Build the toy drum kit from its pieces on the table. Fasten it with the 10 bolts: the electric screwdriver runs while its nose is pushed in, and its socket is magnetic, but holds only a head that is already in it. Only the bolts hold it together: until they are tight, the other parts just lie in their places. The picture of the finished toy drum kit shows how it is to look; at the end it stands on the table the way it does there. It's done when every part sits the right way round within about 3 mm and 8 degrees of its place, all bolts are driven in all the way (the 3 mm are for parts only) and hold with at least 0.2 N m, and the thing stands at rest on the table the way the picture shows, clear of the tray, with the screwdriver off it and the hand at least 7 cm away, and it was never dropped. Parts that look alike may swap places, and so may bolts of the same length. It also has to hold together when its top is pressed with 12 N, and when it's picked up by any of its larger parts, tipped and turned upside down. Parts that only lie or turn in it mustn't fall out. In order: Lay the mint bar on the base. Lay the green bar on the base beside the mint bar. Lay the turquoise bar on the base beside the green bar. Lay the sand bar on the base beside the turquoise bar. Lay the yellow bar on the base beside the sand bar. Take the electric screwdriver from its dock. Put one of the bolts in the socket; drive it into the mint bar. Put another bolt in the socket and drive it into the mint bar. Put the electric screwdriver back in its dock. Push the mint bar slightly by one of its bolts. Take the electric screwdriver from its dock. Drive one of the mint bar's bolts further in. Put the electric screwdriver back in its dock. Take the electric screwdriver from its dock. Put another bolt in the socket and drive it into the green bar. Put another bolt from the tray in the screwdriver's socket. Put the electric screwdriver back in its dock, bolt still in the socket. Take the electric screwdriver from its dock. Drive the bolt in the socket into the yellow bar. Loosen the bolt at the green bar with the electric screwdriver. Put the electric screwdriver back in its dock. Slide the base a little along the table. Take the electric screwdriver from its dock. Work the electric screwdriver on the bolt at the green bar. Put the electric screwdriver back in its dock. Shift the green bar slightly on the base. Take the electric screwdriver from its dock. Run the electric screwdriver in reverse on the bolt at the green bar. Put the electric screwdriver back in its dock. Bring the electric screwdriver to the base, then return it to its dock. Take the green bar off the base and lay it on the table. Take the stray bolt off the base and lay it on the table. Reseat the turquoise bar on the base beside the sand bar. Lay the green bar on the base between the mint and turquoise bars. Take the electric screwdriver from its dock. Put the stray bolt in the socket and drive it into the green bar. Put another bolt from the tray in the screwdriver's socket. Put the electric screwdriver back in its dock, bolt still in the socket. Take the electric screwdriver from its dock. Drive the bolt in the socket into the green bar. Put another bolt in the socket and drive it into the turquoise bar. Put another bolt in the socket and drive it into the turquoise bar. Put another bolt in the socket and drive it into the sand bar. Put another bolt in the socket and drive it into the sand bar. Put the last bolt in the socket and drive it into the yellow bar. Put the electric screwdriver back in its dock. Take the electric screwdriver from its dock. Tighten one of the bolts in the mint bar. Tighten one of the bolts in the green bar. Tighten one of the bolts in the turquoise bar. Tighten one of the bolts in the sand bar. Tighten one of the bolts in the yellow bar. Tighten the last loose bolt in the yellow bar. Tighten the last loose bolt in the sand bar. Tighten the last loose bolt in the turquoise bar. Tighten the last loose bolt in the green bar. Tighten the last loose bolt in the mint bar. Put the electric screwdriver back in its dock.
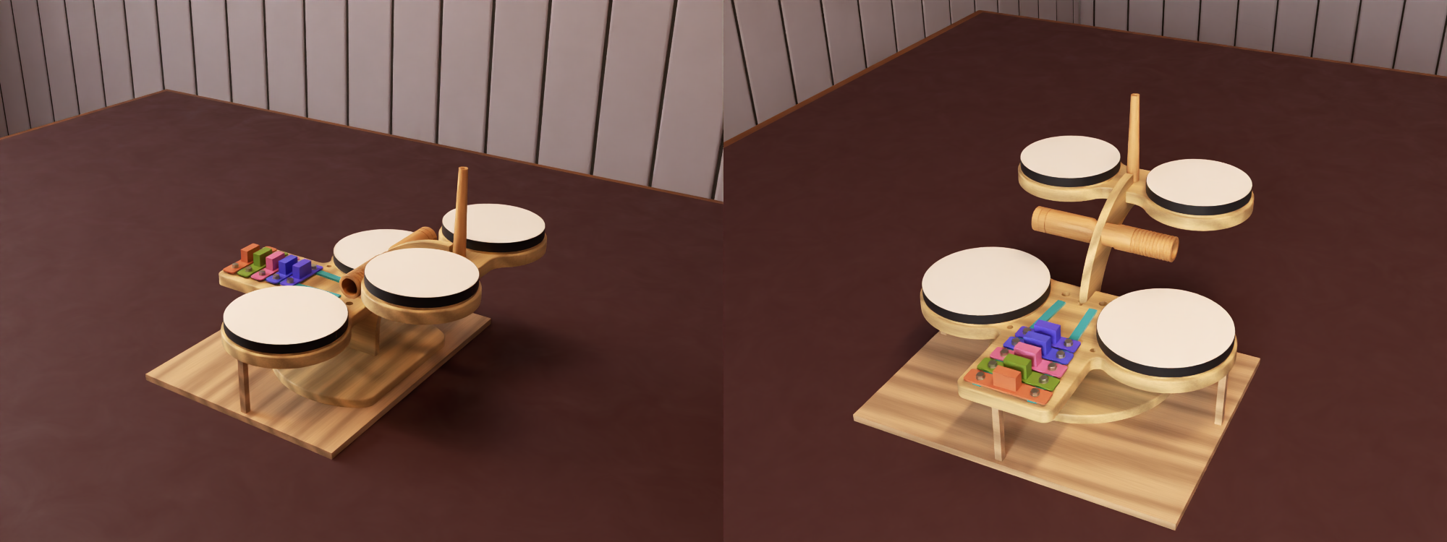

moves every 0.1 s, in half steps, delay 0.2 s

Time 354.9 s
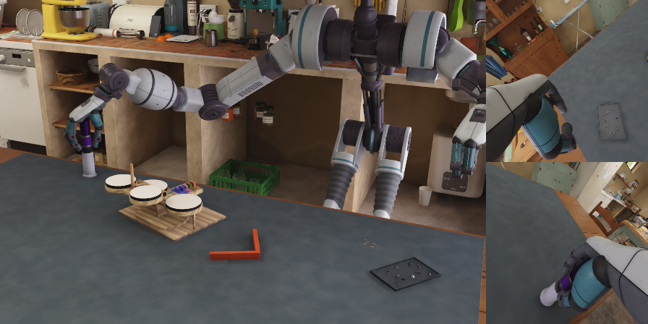C521 R363666717500600500406500465028t522533652i533581653m509581653e467651798 L627627556500600500559500581012t524465633i526419635m509445593e722633632

Rt502521494i499494499m499493498
Rt502521494i499493499m500493498
Rt502525493i499492498m500492497
Ri499491498m500491497
Rt502524494
Rt502522494i499492498m500492498
Rt501519495i499494498m500493498
Rt501517496i500495499m500495499
Rt501515496i500496499
